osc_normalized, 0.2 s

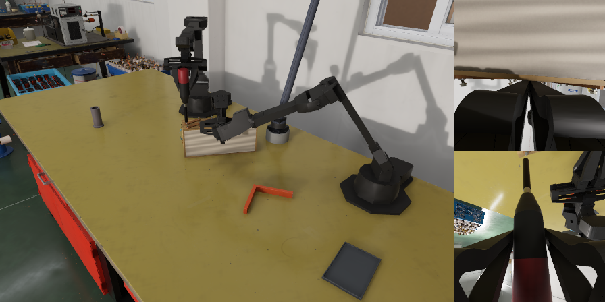R 384 -125 285, 51 55 -66, -74 68 0, 36. L 276 -64 135, -56 -77 -31, 81 -59 -1, 0. Camera 1002 781 664, -58 -64 -50, -74 67 1

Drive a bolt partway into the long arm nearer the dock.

[0.000, 0.000, 0.000, 0.000, 0.000, 0.000, 0.21, 0.000, 0.000, 0.000, 0.000, 0.000, 0.000, 1.00]
